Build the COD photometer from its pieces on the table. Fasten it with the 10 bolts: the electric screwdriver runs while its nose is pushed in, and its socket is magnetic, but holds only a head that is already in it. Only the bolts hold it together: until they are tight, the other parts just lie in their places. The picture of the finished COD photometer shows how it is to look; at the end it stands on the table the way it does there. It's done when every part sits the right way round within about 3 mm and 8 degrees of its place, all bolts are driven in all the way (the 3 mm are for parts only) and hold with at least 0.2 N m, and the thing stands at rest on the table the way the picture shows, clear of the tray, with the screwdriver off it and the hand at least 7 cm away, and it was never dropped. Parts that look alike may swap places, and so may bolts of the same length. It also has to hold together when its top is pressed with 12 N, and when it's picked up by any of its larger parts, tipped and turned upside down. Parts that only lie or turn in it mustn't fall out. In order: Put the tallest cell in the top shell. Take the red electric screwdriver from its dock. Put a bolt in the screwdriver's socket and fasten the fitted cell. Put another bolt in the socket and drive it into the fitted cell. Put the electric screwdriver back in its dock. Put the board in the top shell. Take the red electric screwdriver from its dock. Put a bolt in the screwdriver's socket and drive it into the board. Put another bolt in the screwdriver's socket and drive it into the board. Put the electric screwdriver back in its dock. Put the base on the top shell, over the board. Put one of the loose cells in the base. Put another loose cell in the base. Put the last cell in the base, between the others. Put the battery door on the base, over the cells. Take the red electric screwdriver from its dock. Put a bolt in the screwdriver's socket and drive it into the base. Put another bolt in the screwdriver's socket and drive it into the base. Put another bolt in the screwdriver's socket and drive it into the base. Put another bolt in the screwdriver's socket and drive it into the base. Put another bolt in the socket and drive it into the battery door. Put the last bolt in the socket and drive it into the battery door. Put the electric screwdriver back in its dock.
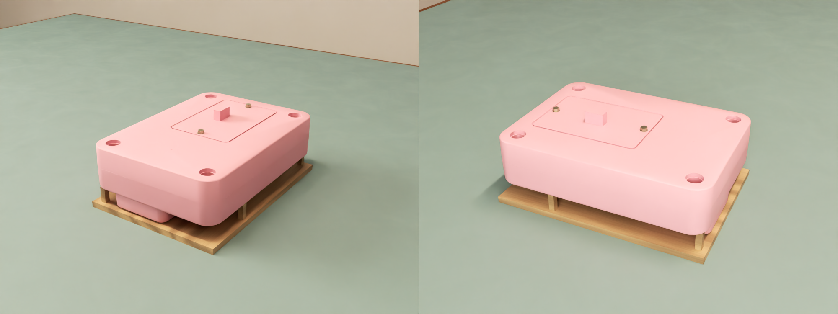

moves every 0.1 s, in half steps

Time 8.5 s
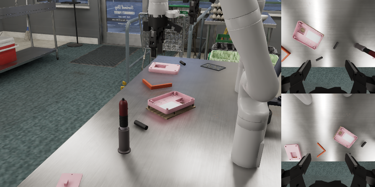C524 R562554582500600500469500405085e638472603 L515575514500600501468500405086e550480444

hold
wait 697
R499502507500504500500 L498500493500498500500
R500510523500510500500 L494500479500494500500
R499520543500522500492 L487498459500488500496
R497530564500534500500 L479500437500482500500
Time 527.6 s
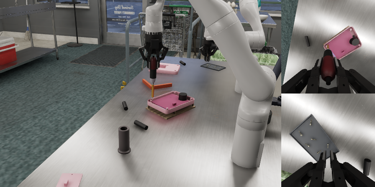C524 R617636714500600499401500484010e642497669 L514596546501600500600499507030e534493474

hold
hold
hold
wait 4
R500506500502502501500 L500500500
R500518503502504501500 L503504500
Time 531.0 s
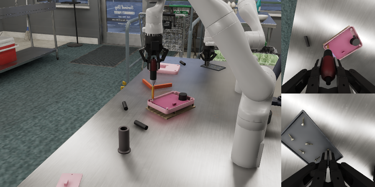C524 R617645715500600499401500490002e641501674 L514598546501600500600499507030e533494474

L500502500
L500504500
L500504500
L500502503
L500502503
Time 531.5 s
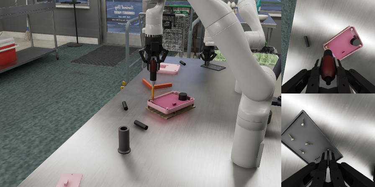C524 R617645715500600499401500490002e641501674 L514599546501600500600499507030e533494474

L499502502
L498502499
hold
L500500500
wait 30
R500500500
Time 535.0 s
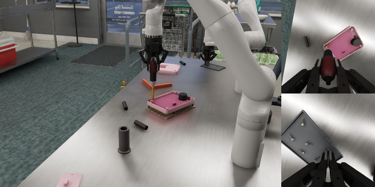C524 R617645715500600499401500490002e641501674 L514600546501600500600499507030e533494474

R500488500
R500472497
R487464484498500499500
R473472460493500499500
R455482438488500498500
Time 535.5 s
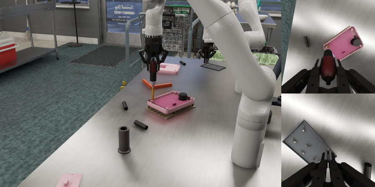C524 R613639709500600496401500490002e640498670 L514600546501600500600499507030e533494474

R447488426484500497500
R437494416481498498500
R438496414481500498500
R437494413483500499500
R437492413481500498500
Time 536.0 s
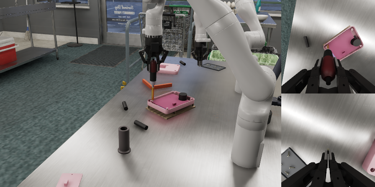C524 R597637687502598481401500490002e632496667 L514600546501600500600499507030e533494474

R440490413481498498500
R441490414480500499500
R442492412482500501500
R441492411480500499500
R440492408481500498500
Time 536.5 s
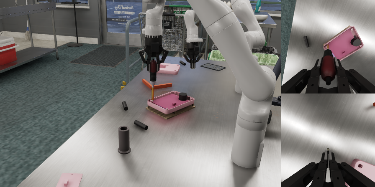C524 R581635664504594465401500489002e623498667 L514600546501600500600499507030e533494474

R443492408481500498500e457510496
R445492406483500499500
R447492406482500501500
R447492406482498501500
R447494406481500498500
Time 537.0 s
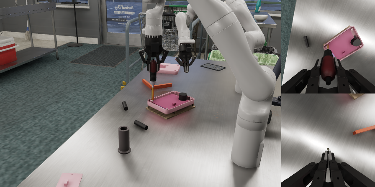C524 R567632639505587451401499489002e612501666 L514600546501600500600499507030e533494474

R446492405481500498500 L500500500
R450492406480500499500 L500502500
R451492404482500501500 L500504500
R453492403483500499500 L500506500
R453492403483500499500 L500504500
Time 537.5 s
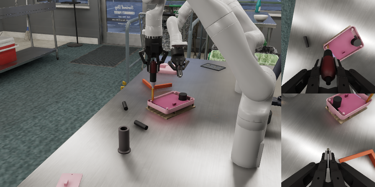C524 R554630613507578438401500488002e601507666 L514601546501600500600499507030e532494475

R455492402480500499500e453528495
R458492402480500499500 L500504500502500501500
R458492402482500501500 L500506500
R457494404483502499500 L500508500
R460492403483502499500 L500512500
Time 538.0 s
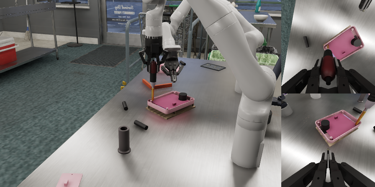C524 R543628587508566426401499489002e587515665 L514601546500600500600499507030e533494475

R460492403483500499500 L500512500
R461492402482500501500 L500512500
R461492402483500499500 L500512500
R463494406483502499500
R474510425487502500500
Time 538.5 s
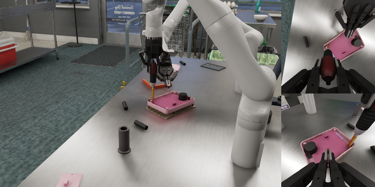C524 R533627562509554417401499488002e573527661 L514602546500600500600500507030e532494475

R488532444
R499540460
R504538470
R504530483
R501520493500500500500e490514497 L500512500
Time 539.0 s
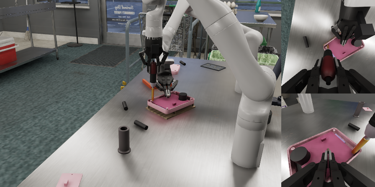C524 R533635553509553416401498489002e566536660 L514602546500600500600500507030e532494475

R500514500
R500510500
R500508500
hold
hold
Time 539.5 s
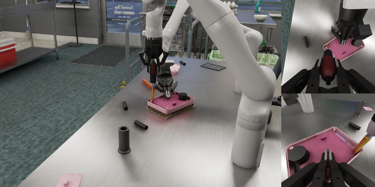C524 R533636553509553415401499489002e565538659 L514602546500600500600500507030e532494475

hold
hold
hold
hold
hold
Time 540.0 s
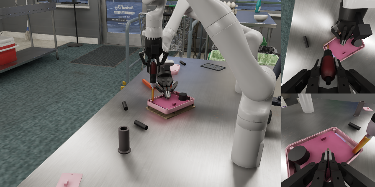C524 R532636553509552415401499489002e565538660 L514602546500600500600500507030e532494475

L500512500
hold
hold
hold
hold
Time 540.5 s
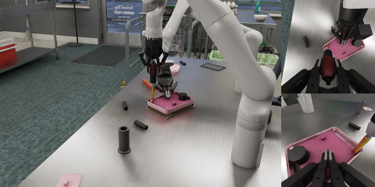C524 R532636553509553415401498489002e565538660 L514602546500600500600500507030e532495475

L500512500
hold
hold
hold
hold
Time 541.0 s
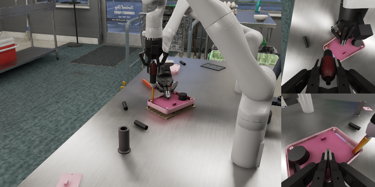C524 R532636553509553415401498489002e565538660 L514602546500600500600500507030e532495475

hold
L500512500
hold
hold
hold
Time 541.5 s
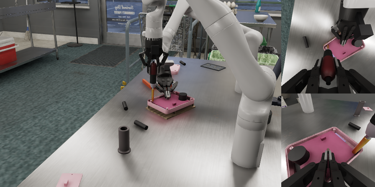C524 R532636553509553415401498489002e565538660 L514603546500600500600500507030e532495475

hold
hold
L500512500
hold
hold
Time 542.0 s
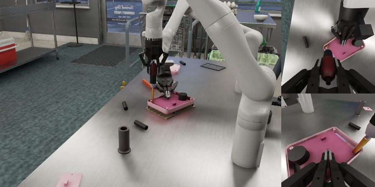C524 R532636553509553415401498489002e565538660 L514603546500600500600500507030e532495475

hold
L500512500
hold
hold
hold
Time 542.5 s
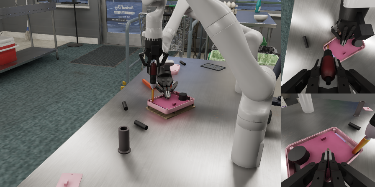C524 R532636553509552415401498489002e565538660 L514603546500600500600500508030e532495475

hold
hold
hold
hold
hold
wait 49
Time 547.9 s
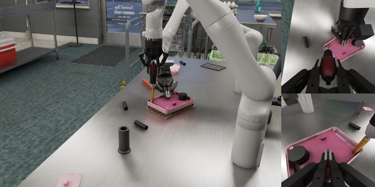C524 R532636553509553415401498489002e565538660 L514603546500600500600500507030e532495475

hold
hold
hold
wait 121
L500508500
L500496500
